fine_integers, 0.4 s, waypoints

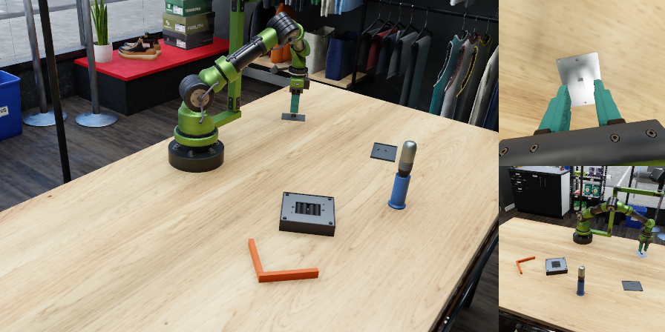R 38 493 40, 0 0 -100, -52 86 0, 35. Camera 931 -1024 732, -51 72 -48, 80 60 5
3830,49281,4006,8410,-30255,-43,3452

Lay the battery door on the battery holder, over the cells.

3857,49272,3695,8412,-30263,-50,1852
